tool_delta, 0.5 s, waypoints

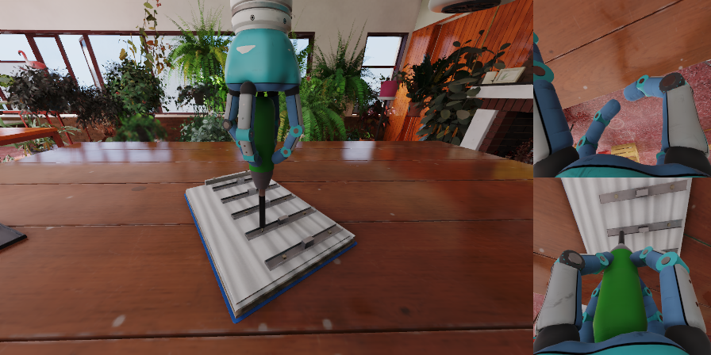R -5 71 229, 0 100 1, 93 0 -37, 25, tips 0 -20 122, 20 0 122, 0 19 122, -20 0 122. L -479 34 52, 0 100 0, 91 0 40, 11, tips 0 12 111, 96 0 109, 0 -12 111, -92 0 112. Base. Head -24 25. Camera 223, 0 42 91, 100 0 0

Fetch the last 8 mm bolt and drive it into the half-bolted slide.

R499500503500500500485t501530479i459499465m505461468r538499469 L500500500500500500501t500500500i500500500m500500500r496500496 B500500500 E499500
